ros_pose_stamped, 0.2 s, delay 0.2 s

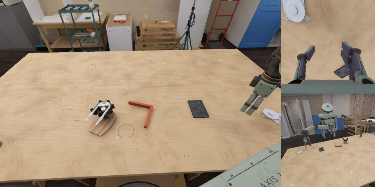R 645 -520 82, 0 1 -100, -71 71 0, 78. Base. Camera 238 -4 555, 73 -3 -68, -4 -100 0
pose: {position: {x: 0.6453, y: -0.5197, z: 0.0818}, orientation: {x: -0.382, y: 0.924, z: 0.002, w: 0.001}}
gripper: {position: 0.0783}
base: {forward: 0.0000, left: 0.0000, turn_left: 0.000}

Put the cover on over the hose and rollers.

pose: {position: {x: 0.6455, y: -0.5195, z: 0.0817}, orientation: {x: -0.382, y: 0.924, z: 0.002, w: 0.001}}
base: {forward: -0.0001, left: -0.0718, turn_left: -0.001}
